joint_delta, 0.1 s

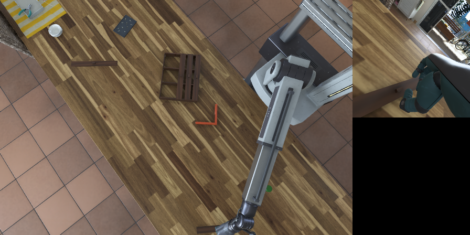R joints -34 78 253 -22 -46 38, 755 426 49, 0 1 -100, 99 12 0, 14, tips 17 24 104, 17 70 105, 6 36 87, -8 31 78, -18 32 70. Torso joints 663. Base. Camera 726 7 1434, -12 -17 -98, -78 62 -2

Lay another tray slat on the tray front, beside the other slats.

R480501510418433670497t500502500i501498499m500500500r500500499l500500500
